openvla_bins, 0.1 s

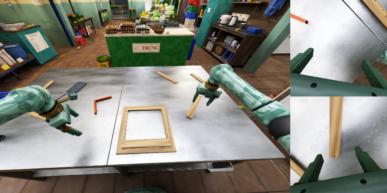R 350 34 608, -4 70 71, 94 26 -21, 72. L -336 134 478, 17 61 77, 54 60 -60, 110. Base. Head -2 45. Camera 566, 0 -71 -71

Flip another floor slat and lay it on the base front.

130 127 136 128 142 140 168 128 128 128 128 128 128 255 128 128 128 128 128
